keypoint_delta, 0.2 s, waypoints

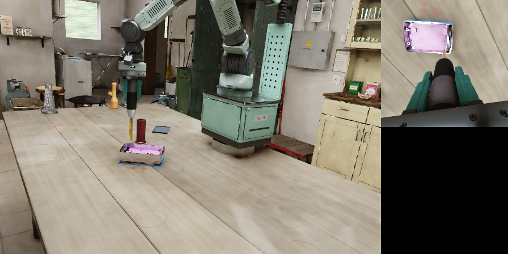R -203 186 1040, 0 100 0, -98 0 -21, 36. Camera 420, 2 27 96, 100 -8 0

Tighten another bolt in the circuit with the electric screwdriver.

R498505502464500492534500507
